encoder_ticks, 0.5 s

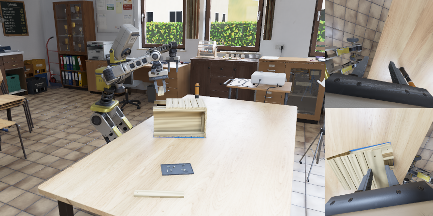R joints 123 67 -102 75 -82 103 90, 465 -459 282, 15 3 -99, -98 -15 -15, 36. L joints 122 49 -98 95 -68 105 126, 433 246 288, 1 -1 -100, 98 -19 1, 58. Torso joints 313. Base. Camera 767 -2037 662, -18 94 -29, 98 18 0
3453,2805,892,2906,1118,3221,3076,36,3437,2609,938,3124,1278,3238,3483,58,313,0,0,2048

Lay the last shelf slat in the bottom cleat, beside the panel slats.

3479,2785,849,2894,1138,3207,3073,0,3442,2619,939,3129,1280,3244,3485,58,311,0,0,2048
